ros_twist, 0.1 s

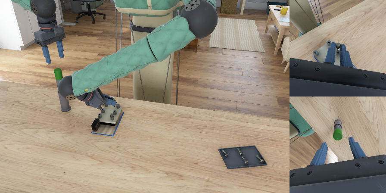R 557 -268 265, 0 0 -100, 94 -34 0, 56. L 583 -19 104, -61 49 -62, 71 68 -16, 13. Base. Camera 1413 334 721, -81 -21 -55, -24 97 0

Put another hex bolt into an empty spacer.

right_twist: {linear: {x: 0.000, y: 0.000, z: 0.000}, angular: {x: 0.00, y: 0.00, z: 0.00}}
right_gripper: {position: 0.056}
left_twist: {linear: {x: 0.007, y: -0.003, z: -0.052}, angular: {x: 0.00, y: 0.00, z: 0.00}}
left_gripper: {position: 0.009}
cmd_vel: {linear: {x: 0.000, y: 0.000}, angular: {z: 0.00}}
